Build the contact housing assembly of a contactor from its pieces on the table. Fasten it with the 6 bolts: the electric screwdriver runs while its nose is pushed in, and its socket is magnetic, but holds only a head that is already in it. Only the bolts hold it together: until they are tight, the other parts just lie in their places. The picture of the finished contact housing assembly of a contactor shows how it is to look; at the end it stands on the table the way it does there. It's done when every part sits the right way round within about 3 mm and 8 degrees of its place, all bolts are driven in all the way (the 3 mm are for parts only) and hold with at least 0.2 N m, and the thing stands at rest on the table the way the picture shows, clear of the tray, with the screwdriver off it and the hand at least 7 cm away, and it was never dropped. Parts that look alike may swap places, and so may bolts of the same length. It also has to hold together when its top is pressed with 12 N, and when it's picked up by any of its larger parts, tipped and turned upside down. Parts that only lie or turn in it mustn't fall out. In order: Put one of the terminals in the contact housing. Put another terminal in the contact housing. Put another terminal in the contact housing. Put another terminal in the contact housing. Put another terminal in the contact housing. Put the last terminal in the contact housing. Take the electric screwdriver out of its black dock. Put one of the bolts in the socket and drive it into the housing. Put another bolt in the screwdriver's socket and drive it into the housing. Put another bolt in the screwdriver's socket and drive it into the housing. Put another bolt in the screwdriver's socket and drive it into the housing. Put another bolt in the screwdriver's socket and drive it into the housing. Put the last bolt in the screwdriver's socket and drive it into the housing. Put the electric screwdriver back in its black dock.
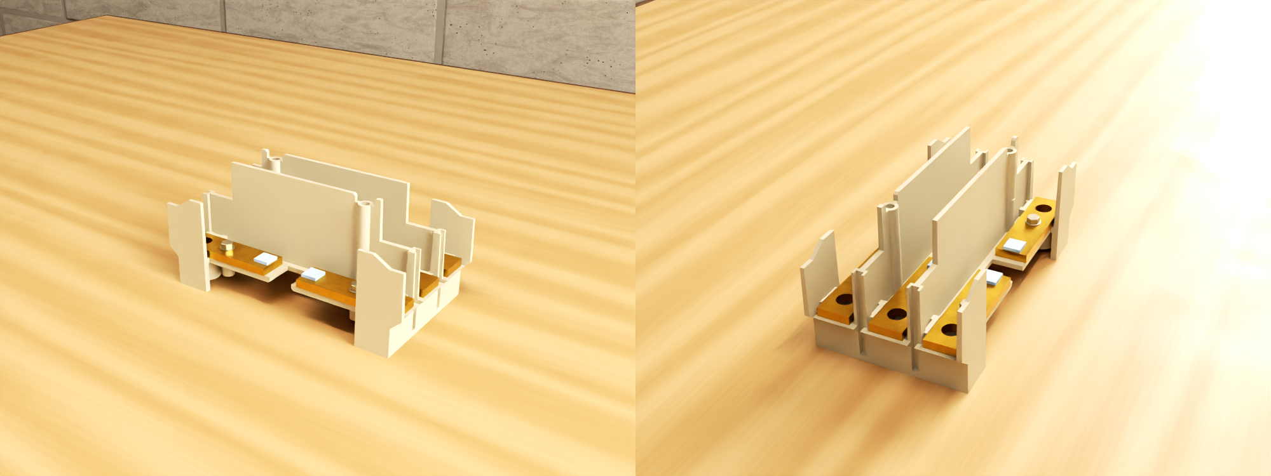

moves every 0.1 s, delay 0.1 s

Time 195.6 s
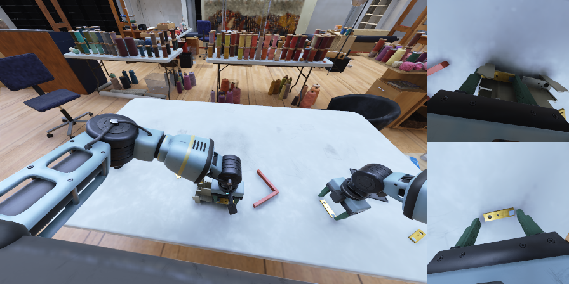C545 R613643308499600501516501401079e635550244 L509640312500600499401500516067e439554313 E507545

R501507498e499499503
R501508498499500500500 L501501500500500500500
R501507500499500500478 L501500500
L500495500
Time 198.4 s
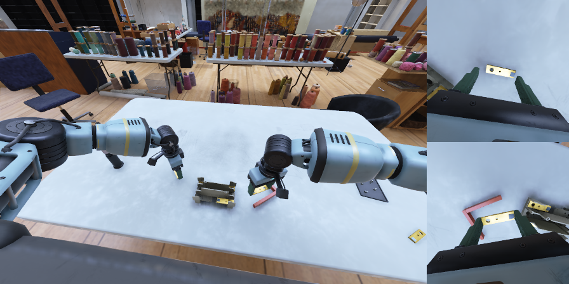C545 R538623316499600499404499472067e605548283 L454642350500600499450501587079e400552307 E507545

R452500505501525500500
R457503505500521501500
R465505504500515501500
R478504503500507500500
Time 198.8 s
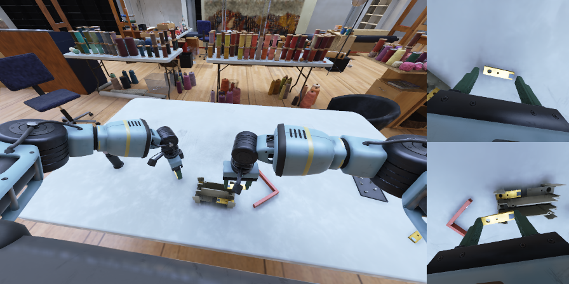C545 R517623319499600500400499509067e587551291 L453643350500600499450501587079e401552307 E507545

R489502502501502500500 L500500500
hold
hold
hold
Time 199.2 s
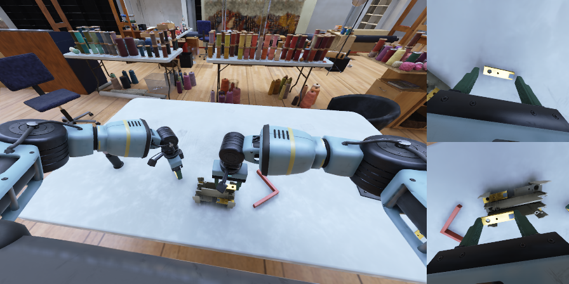C545 R510624320499600500401499516067e582553293 L453643350500600499450501587079e401552307 E507545

hold
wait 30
R500500501
R500502501500501499500
R500506501500501498500
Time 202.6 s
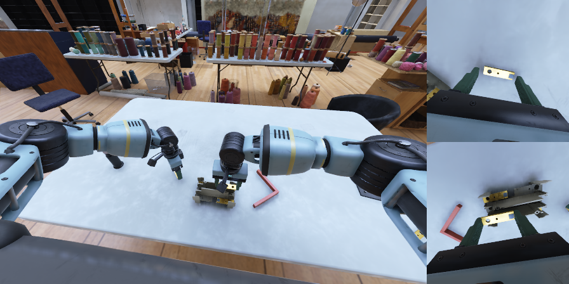C545 R511624320499600500401499516067e582553293 L453643350500600499450501587079e401552307 E507545

R501509501e496501501
R502511500
R501511500
R500511499
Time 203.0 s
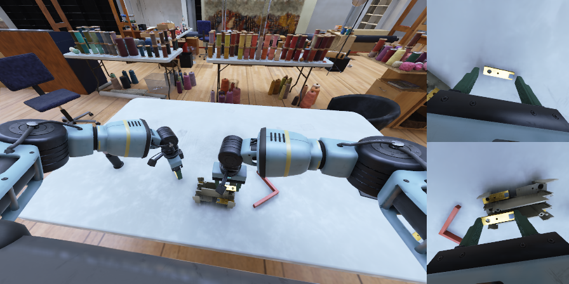C545 R511628320501600500401501516067e580554293 L453643350500600499450501587079e401552307 E507545

R499510499
R499510500
R499513500
R499516500
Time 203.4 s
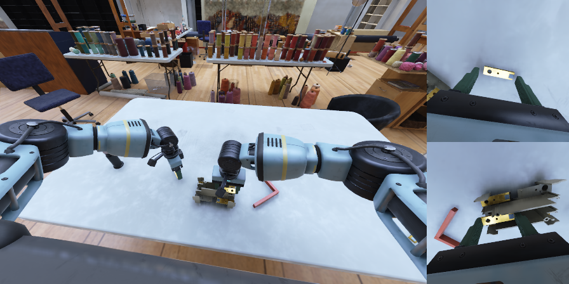C545 R511633320501600500401501516067e580557293 L453643350500600499450501587079e401552307 E507545

R500515501
R500512501
R500508500
R501505500
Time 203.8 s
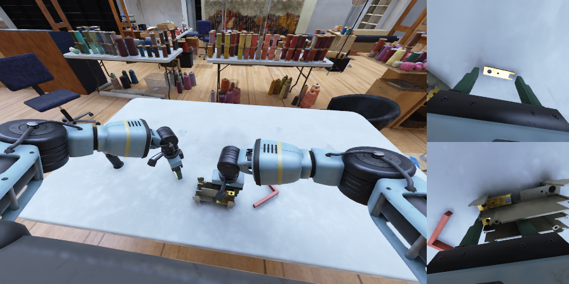C545 R510639320501600500401501516067e578560292 L453643350500600499450501587079e401552307 E507545

R501503499
hold
R501502498500501500500
R501502499
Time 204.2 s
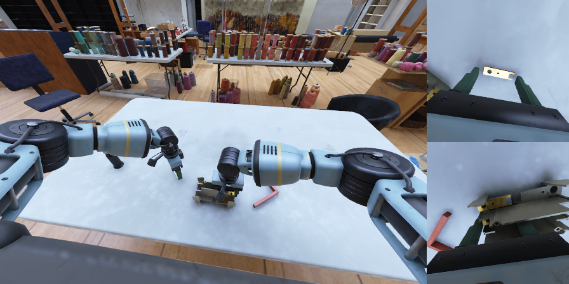C545 R511639320501600501401501516067e578561292 L453643350500600499450501586079e401552307 E507545

hold
R501502499
hold
hold
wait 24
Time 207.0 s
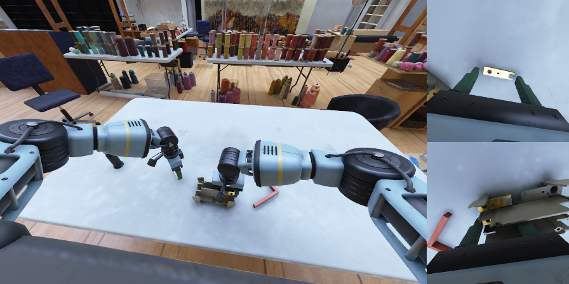C545 R511639320501600501401501517067e579561292 L453643350500600499450501587079e401552307 E507545

R500500500
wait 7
R500499500
hold
hold
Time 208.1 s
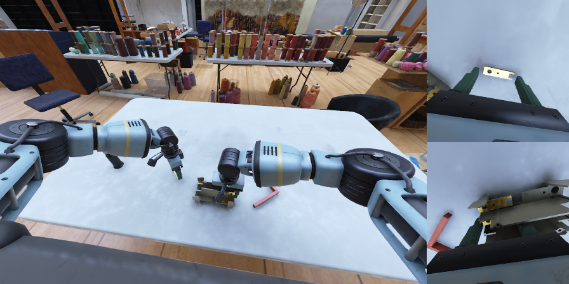C545 R511640320501600501401501517067e579561292 L453643350500600499450501586079e401552307 E507545

hold
R500500501
hold
hold
hold
hold
hold
R500500500
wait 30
R500501500
R500503500
